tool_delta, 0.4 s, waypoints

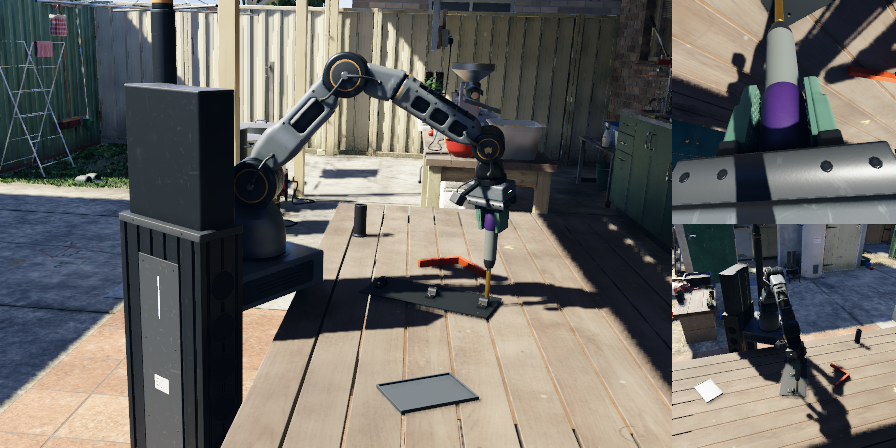R 367 375 1508, 17 98 14, -70 2 72, 35. Base. Camera 571, 1 25 97, 100 -3 0

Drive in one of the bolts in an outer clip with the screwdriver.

R493507499504504499465 B500500500
